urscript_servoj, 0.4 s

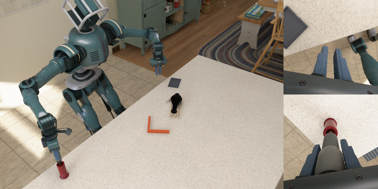R joints 92 85 -92 64 -90 89 -79, 369 -667 173, 0 -1 -100, 84 -54 1, 38. L joints 59 57 -61 115 -104 99 13, 410 251 132, 1 -1 -100, -64 -77 0, 13. Torso joints 366. Base. Camera 1231 -1165 1199, -45 65 -61, 84 54 -4
servoj([1.6000, 1.4854, -1.6036, 1.1114, -1.5730, 1.5619, -1.3728]) # right
rq_move(167) # right
servoj([1.0348, 0.9885, -1.0582, 2.0093, -1.8126, 1.7269, 0.2318]) # left
rq_move(225) # left
set_torso([0.366])
set_base([0.000, 0.000, 0.0000])

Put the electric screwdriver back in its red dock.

servoj([1.5596, 1.4841, -1.6195, 1.1106, -1.5507, 1.5091, -1.3722]) # right
rq_move(190) # right
servoj([1.0341, 0.9896, -1.0581, 2.0095, -1.8124, 1.7260, 0.2311]) # left
set_base([0.000, 0.000, 0.0001])
